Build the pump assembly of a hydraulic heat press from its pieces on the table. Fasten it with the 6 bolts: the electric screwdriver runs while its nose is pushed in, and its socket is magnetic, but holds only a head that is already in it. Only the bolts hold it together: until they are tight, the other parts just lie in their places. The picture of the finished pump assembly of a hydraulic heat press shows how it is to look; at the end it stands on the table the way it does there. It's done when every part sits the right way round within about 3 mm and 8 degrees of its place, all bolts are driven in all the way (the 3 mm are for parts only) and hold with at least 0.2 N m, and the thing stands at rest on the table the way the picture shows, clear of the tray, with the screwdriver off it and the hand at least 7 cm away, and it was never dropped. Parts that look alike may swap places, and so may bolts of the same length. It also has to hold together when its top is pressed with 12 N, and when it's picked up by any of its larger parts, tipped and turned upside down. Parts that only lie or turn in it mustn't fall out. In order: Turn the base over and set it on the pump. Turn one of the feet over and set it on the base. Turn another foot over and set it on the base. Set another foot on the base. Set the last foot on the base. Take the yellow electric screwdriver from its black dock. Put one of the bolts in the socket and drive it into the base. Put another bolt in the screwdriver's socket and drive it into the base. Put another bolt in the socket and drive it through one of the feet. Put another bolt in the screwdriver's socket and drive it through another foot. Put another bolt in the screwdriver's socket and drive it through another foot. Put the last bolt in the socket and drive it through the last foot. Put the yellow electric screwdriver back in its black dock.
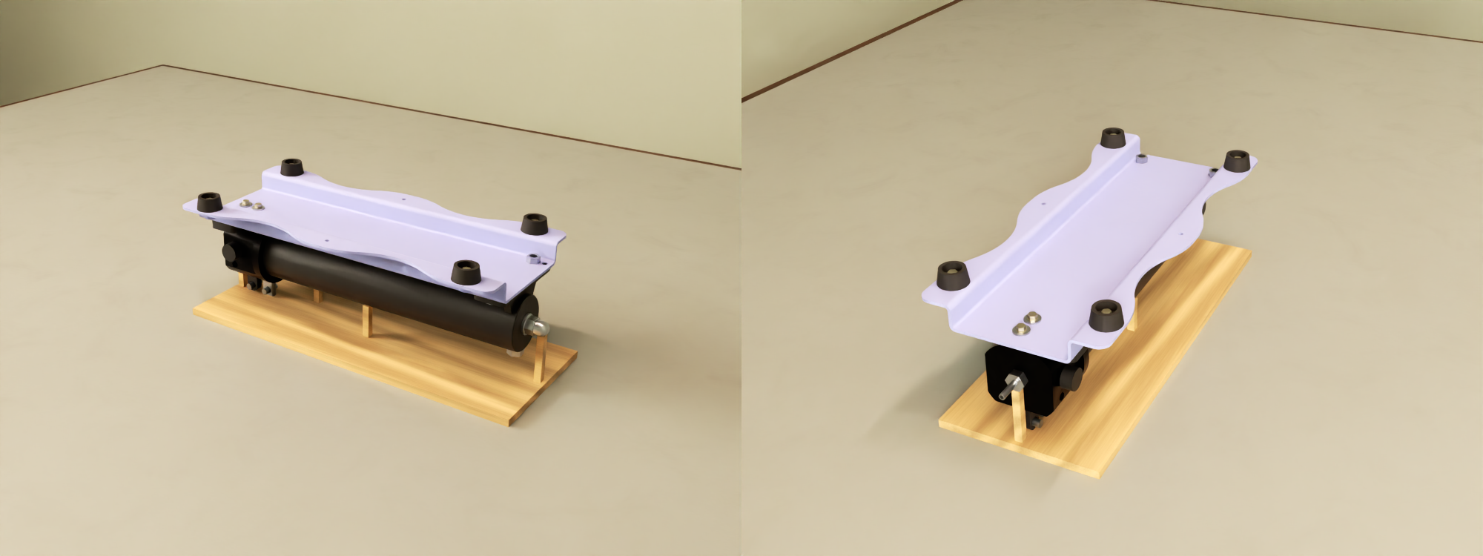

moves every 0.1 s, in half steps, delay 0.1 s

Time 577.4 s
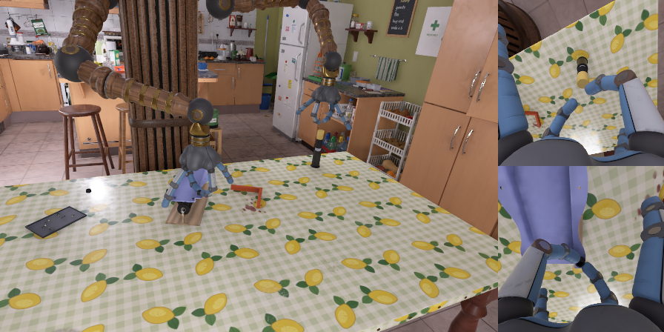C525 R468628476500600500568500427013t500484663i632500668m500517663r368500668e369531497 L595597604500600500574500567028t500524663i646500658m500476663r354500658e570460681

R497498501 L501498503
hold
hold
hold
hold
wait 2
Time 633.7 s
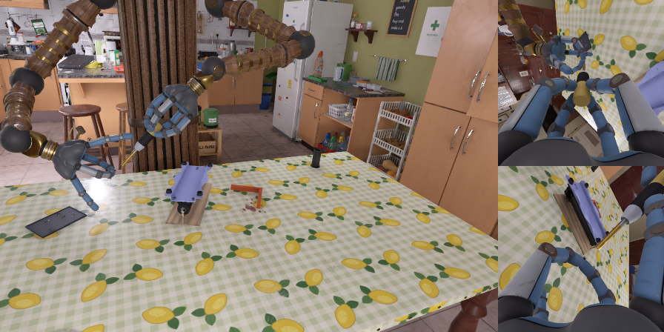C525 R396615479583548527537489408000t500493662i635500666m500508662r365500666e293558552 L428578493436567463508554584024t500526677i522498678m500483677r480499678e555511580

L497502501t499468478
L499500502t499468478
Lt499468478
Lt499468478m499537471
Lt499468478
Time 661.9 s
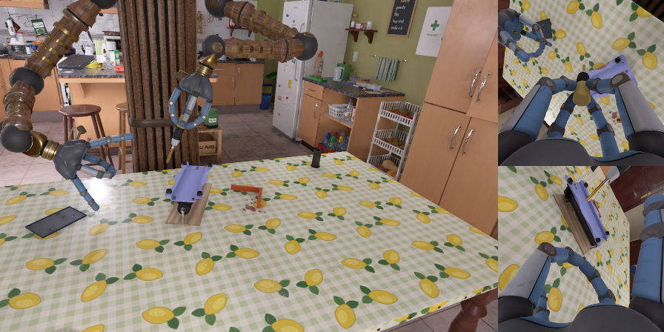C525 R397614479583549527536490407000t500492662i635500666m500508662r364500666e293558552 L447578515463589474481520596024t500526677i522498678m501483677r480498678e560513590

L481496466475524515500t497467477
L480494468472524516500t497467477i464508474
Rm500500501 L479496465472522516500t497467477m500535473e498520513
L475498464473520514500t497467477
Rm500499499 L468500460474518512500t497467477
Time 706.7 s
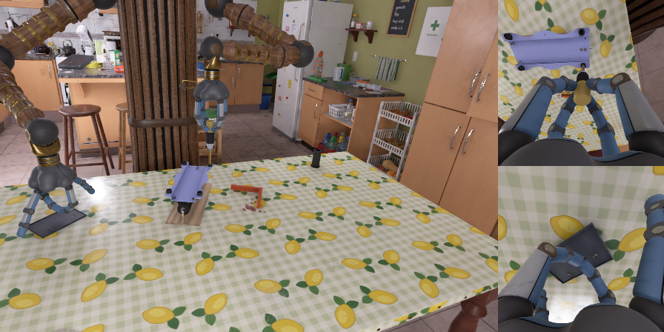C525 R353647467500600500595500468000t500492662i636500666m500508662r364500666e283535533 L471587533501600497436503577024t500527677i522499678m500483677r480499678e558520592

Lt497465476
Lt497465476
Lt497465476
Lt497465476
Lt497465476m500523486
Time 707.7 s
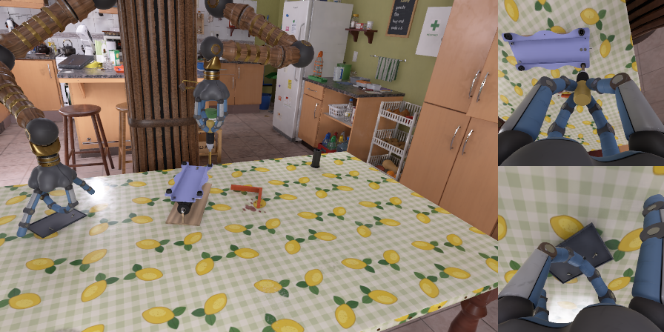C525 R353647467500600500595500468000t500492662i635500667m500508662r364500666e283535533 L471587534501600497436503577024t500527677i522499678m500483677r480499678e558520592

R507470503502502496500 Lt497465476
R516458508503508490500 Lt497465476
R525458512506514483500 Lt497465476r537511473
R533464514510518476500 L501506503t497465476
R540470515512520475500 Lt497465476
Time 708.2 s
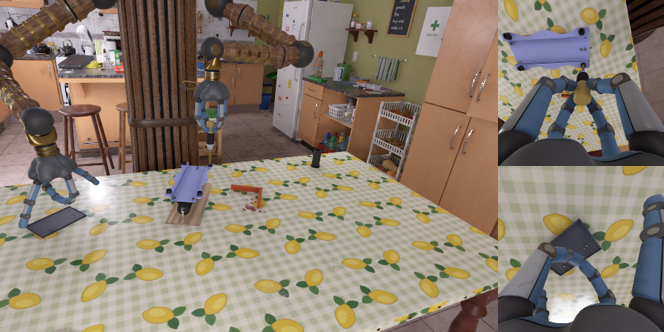C525 R358638469510599503591492460000t500492662i635500667m500508662r364500666e280534535 L471587533501600497436503577024t500527677i522499678m500483677r480499678e558521593

R539474510515522474500 Lt497465476r536511473
R539476510515522474500 L502506501t497465476i466515474m505523486r536508475
R537478511515520474500 Lt497465476r537507474
R538478514515520474500 L501506503t497465476r540508471
R539478512517520475500e512524517 L501506503t497465476r541508470
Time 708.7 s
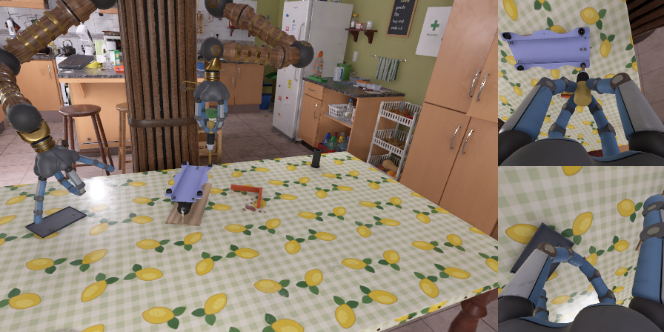C525 R370631472536593512577478440000t500492662i635500667m500508662r364500666e281541542 L471588533501600497436503577024t500527677i520497677m498483677r479500678e558521592

R539478512519520476500 L502506501t497465476r540508471
R539476510519518474500 Lt497465476r538508473
R539476510521518475500 Lt497465476
R540476508522518477500 Lt497466476r539509471
R541476511522516477500 L501506503t497466476i464514474
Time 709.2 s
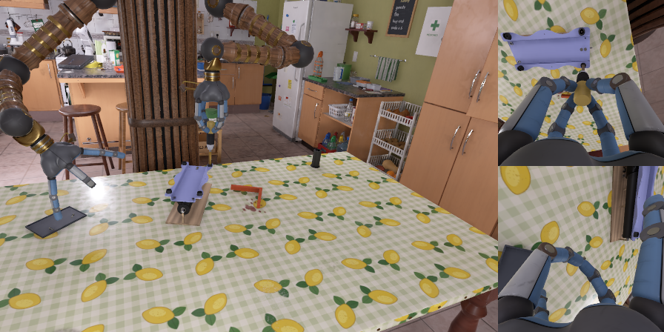C525 R381624474559578520559475423000t500492662i635500667m500508662r364500666e285548547 L471588533501600497436503577024t500527677i521498677m499483677r480499678e558521593

R539476512523516476500 Lt497465476
R540478513523514476500e523524507 Lt497466476r538508472
R539478512524514478500 Lt497466476
R534480512523512480500 Lt497466476r539508471
R528484511519510483500 Lt497466476
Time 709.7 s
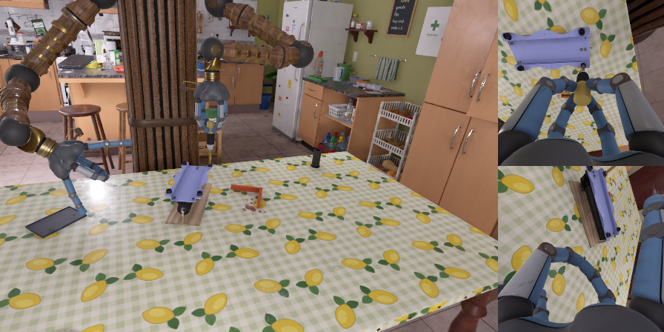C525 R393617477577559526542484411000t500492662i635500667m500508662r364500666e291555550 L471588533501600497436503577024t500527677i521498677m499483677r480499678e558521593

R520488510513506486500 L501506503t497466476
R514492509509504491500 Lt497466477i464515474
R508494506504502495500 Lt497466477
Lt497466476
Lt497466476
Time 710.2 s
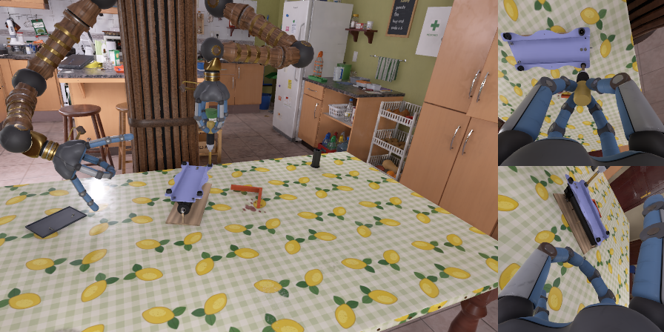C525 R397615479583549527536490407000t500492662i635500667m500508662r364500666e294559553 L471588533501600497436503577024t500527677i521498677m500483677r480499678e558521593

Lt497466476
L501504503t497466476
L501498503t497466476
L501496503t497466476
L501496503t497465477
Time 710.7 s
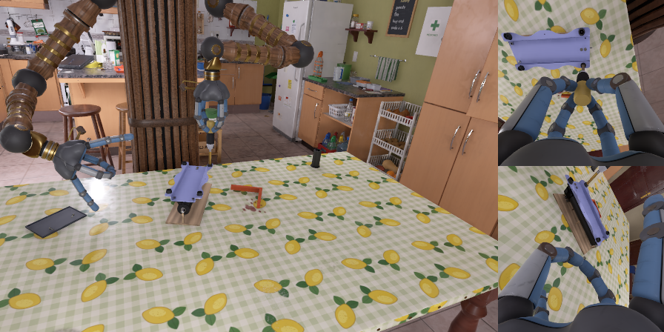C525 R397615479583549527537490407000t500492662i635500667m500508662r364500666e294559552 L471587533501600497436503577024t500527677i521499677m500483677r480499678e558520593

L500496504t497465477
Lt497465476m502523485r540508470
R501498503 Lt497465476
Lt497465476
Lt497465476r539508471
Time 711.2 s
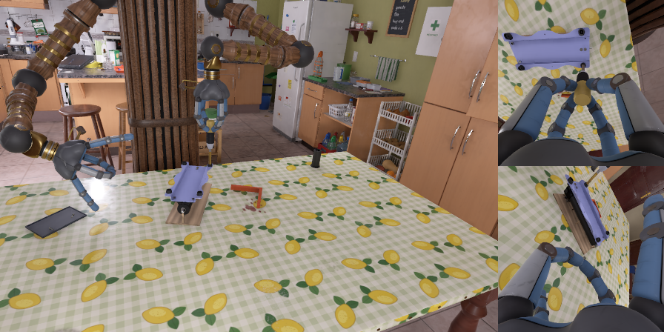C525 R397615479583549527537490408000t500492662i635500667m500508662r364500666e294559553 L471587534501600497436503577024t500527677i521499678m500483677r480499678e558520593

Lt497465476
Lt497465476
Lt497465476
Lt497465476
Lt497465476
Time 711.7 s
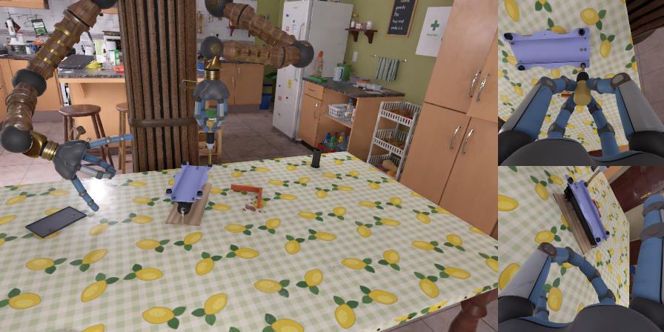C525 R397615479583549527537490408000t500492662i635500667m500508662r364500666e294559553 L471587534501600497436503577024t500527677i521499678m500483677r480499678e558520593

Lt497465476r539508470
Lt497465476
Lt497465476
Lt497465476
Lt497465476
Lt497465476
Lt497465476
Lt497465476
Lt497465476
Lt497465476
Lt497465476
Lt497465476
Lt497465476
Lt497465476
Lt497465476
Lt497465476
Lt497465476
Lt497465476
Lt497465476
Lt497465476
Lt497465476
Lt497465476
Lt497465476
Lt497465476
Lt497465476r539509470
Lt497465476
Lt497465476r539509471
Lt497465476
Lt497465476
L501496503t497465476
L501488503t497465476
L498478499500502500500t497465476i464514473
L492466494496506503500t497465476
L486464489494512508500t497465476
L478476481491520514500t497465476i463513473e505492503
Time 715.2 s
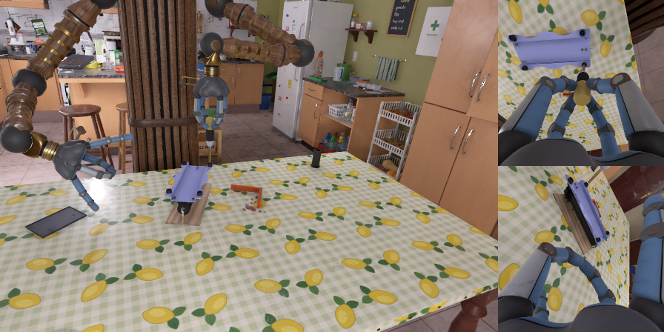C525 R397615479583549527537490408000t500492662i635500667m500508662r364500666e294559553 L470583532500600495437503578024t500527677i522499678m501484677r481499678e558519591

L475488474489526517500t497465476
L472494471487528518500t497465476
L470496470486528520500t497465476
L470496470484528519500t497465476r538510472
L470494470482526518500t497465476
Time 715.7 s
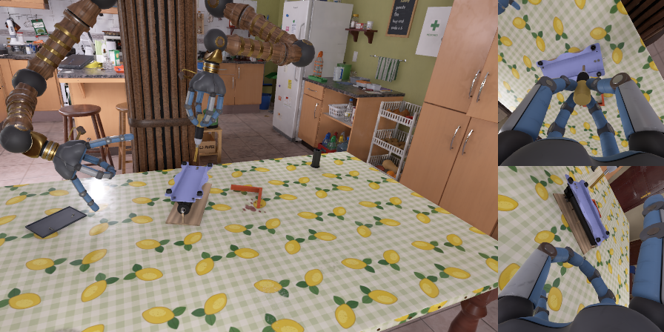C525 R397615479583549527537490408000t500492662i635500667m500508662r364500666e294559553 L462579524483598487457504590024t500527677i522499678m501483677r481499677e559520594

L468494469481526517500t497465476e500514513
L470494470481526517500t497465476
L473496469479526516500t497465476
L473496469477526515500t497465476
L473496469477524515500t497465476
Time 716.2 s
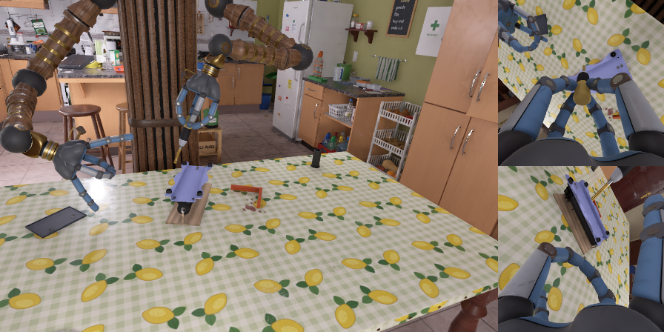C525 R397615479583549527537490408000t500492662i635500667m500508662r364500666e294559553 L453578515464591478480516597024t500527677i522499678m501483677r481499677e558524597

L471494468477524515500t497465476
L467494471475524515500t497465476e491520509
L467496471473522514500t497465476
L466500470473520514500t497465476
L461502470473520514500t497465476
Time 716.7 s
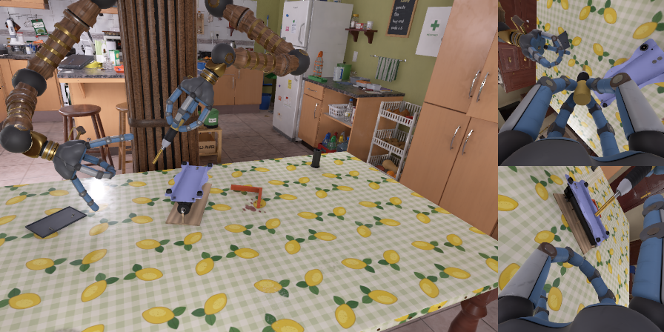C525 R397615479583549527537490408000t500492662i635500667m500508662r364500666e295559553 L443577505447579469500536593024t500527677i522499678m501483677r481499677e556530599

L456498467476518513500t497465476e479524488
L453498468482512509500t497465476
L455504474488506505500t497465476m500523486
L459510480t497465476r537510472
L469510487t497465476
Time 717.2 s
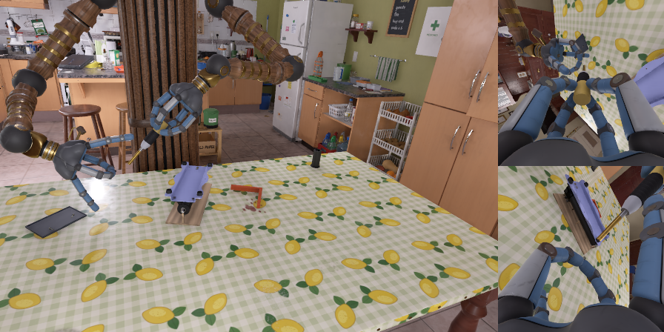C525 R397615479583549527537490408000t500492662i635500667m500508662r364500666e294559553 L431578495436568465509553585024t500527677i522499678m501483677r481499677e549536594

L481508493t497465476e486504482
L493508497t497465476
L498506499t497465476
L499502502t497465476
L498500504t497465476m500523485
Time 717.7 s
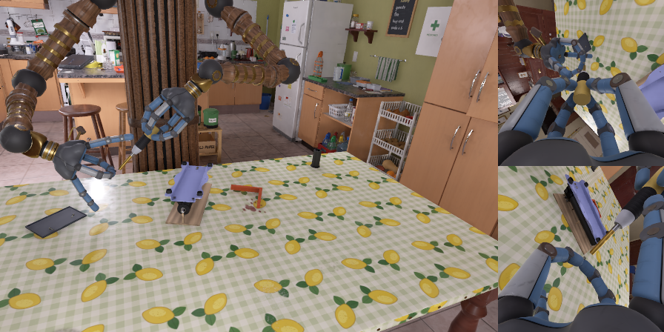C525 R397615479583549527537490408000t500492662i635500667m500508662r364500666e294560553 L426581492435567464509553584024t500527677i522499678m501483677r481499677e546538590

Lt497465476
Lt497465476
Lt497465476
Lt497465476
Lt497465476
Lt497465476
Lt497465476
Lt497465476
Lt497465476
Lt497465476
Lt497465476
L500498504499502502500t497465476i463512473
L497502505498502504500t497465476
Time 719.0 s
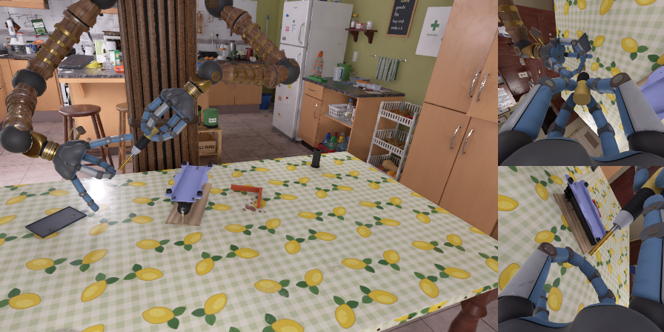C525 R397615479583549527537490408000t500492662i635500667m500508662r364500666e294560553 L425581492435567464509553584024t500527677i522499678m501483677r481499677e545538590

L496504505t497465476
L496504505501500503500t497465476r537510473
L496502505501500503500t497465476
L496500503t497465476
L497500501t497465476
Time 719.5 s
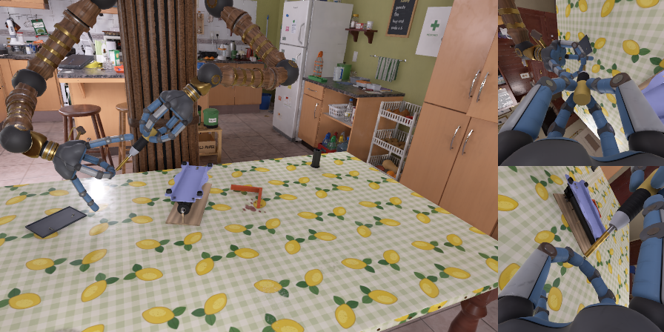C525 R397615479583549527537490408000t500492662i635500667m500508662r364500666e294560553 L424583493434566465508553584024t500527677i522499678m501483677r481499678e545540591

Lt497465476
L499500502505494504500t497465476
L499500502515482510500t497465476
L499502502521476512500t497465476
L497502501523476513500t497465476
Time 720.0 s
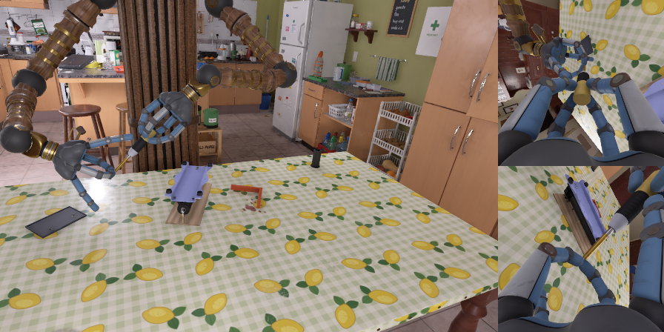C525 R397615479583549527537490408000t500492662i635500667m500508662r364500666e294560553 L423583492434566464498547589024t500527677i522499678m501483677r481499678e543542592

L499500502523474513500t497465476
L501500503523474513500t497465476m499523485e486518506
L503500504523476511500t497465476r536510474
L503500504523476513500t497465476
Rm500498499 L500500504523474513500t497465476
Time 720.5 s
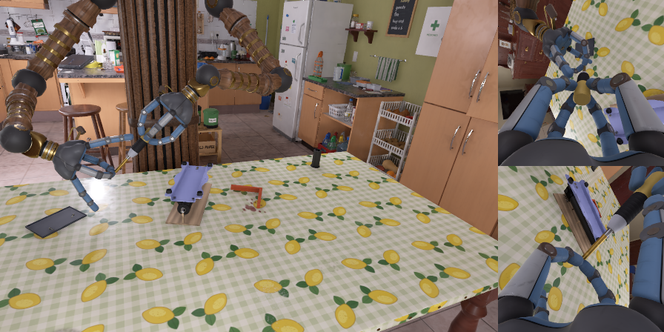C525 R397615479583549527537490408000t500492662i635500667m500508662r364500666e294559553 L423584492435566463472524593024t500527677i522499678m500483677r480499677e539548594

L500500504523474513500t497465476
L500498504523474513500t497465476
L500500504523474513500t497465476
L501500503521476512500t497465476
L498500504521476512500t497465476
